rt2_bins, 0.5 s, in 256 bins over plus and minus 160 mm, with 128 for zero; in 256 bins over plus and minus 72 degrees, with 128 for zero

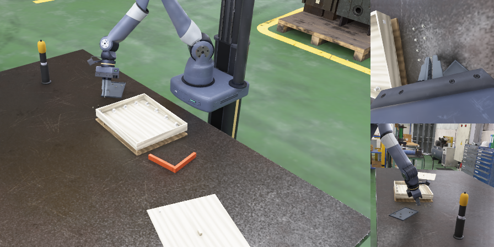R 480 -179 40, 34 30 -89, 15 -95 -26, 6. Base. Camera 1514 1369 1062, -60 -59 -54, -73 68 5

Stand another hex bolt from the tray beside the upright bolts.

0 144 141 120 103 133 176 247 128 128 128
